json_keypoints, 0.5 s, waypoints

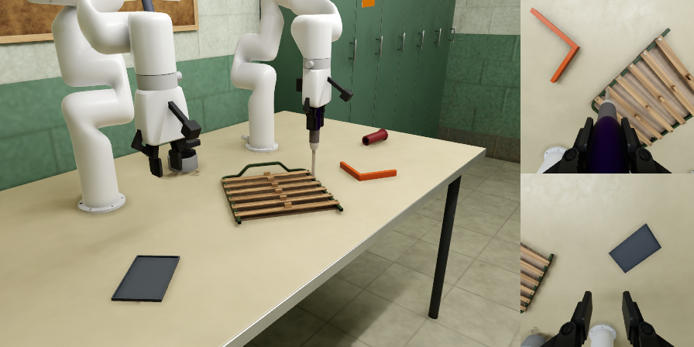R 429 -351 220, 0 0 -100, 0 -100 0, 40. L 418 177 198, -1 2 -100, 17 -98 -2, 36. Camera 1127 -812 512, -64 68 -37, 73 68 -2
{"right": {"points": [429.2, -351.2, 340.2, 429.2, -321.0, 220.3, 429.3, -381.0, 220.1]}, "left": {"points": [419.1, 174.8, 317.6, 422.6, 149.2, 197.2, 413.0, 204.1, 198.1]}}

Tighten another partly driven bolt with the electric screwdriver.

{"right": {"points": [429.1, -351.2, 340.2, 429.2, -321.0, 220.3, 429.3, -381.0, 220.2]}, "left": {"points": [418.2, 176.1, 311.7, 419.2, 167.6, 191.6, 415.7, 187.3, 191.8]}}
